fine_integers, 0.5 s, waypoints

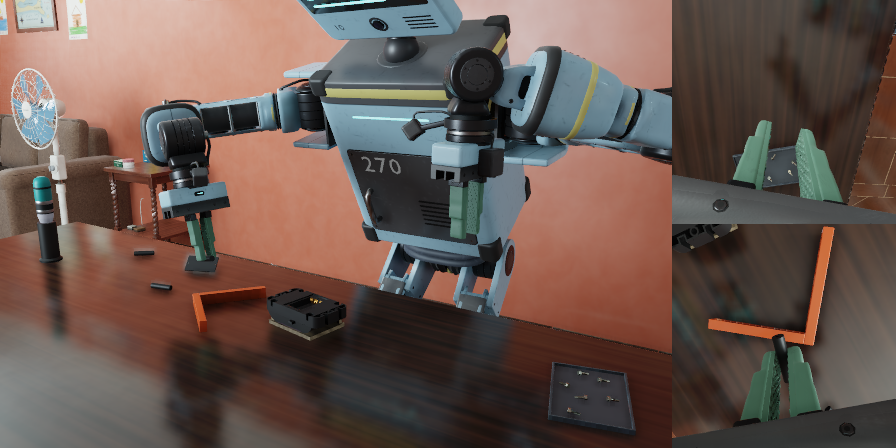R 498 -191 92, 4 25 -97, 96 -29 -3, 9. L 449 281 197, 0 0 -100, -99 16 0, 24. Base. Camera 1237 604 414, -80 -55 -25, -57 82 -1
49811,-19122,9203,-23752,-17554,-2708,912,44873,28090,19672,20272,-23940,-14,2382,0,0,0

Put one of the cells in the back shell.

49160,-9183,9257,-27121,-8058,-2081,25,44878,28080,19682,20267,-23937,-1,2382,1,2,0
